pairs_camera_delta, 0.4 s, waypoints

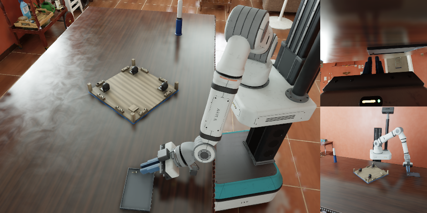R -53 213 861, -86 36 35, -1 68 -73, 9. Base. Camera 776, 0 -73 -68

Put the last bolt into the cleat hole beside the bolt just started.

position x=-4 y=+0 z=+1 rotation rx=+0.0 ry=+1.4 rz=+1.3 grip=+1 | base forward=+0 left=+0 turn_left=+0.0
